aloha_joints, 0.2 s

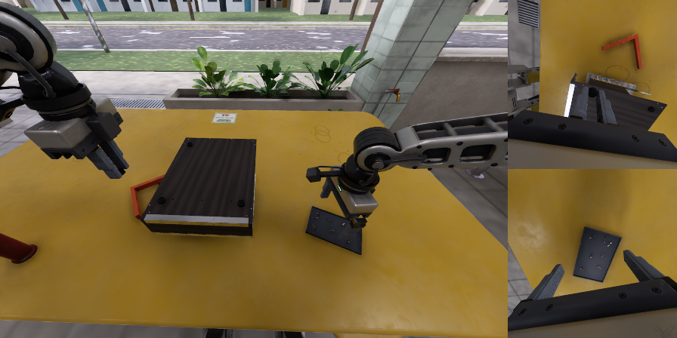R joints 109 52 -125 125 -92 67 -25, 349 -206 91, 0 0 -100, 100 8 0, 110. L joints 87 66 -68 120 -81 108 -35, 362 275 242, 0 1 -100, 100 0 0, 16. Torso joints 366. Base. Head 0 45. Camera 121 0 482, 71 0 -71, 0 -100 0
[1.526, 1.151, -1.188, 2.086, -1.415, 1.883, -0.616, 0.15, 1.902, 0.916, -2.184, 2.183, -1.601, 1.173, -0.439, 1.00, 0.366, 0.000, 0.000, 0.000, 0.000, 0.787]

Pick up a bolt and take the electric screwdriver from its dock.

[1.586, 0.991, -1.276, 1.989, -1.441, 1.849, -0.555, 0.11, 1.835, 0.985, -2.175, 2.165, -1.664, 1.172, -0.400, 1.00, 0.367, 0.000, 0.000, 0.000, 0.003, 0.787]
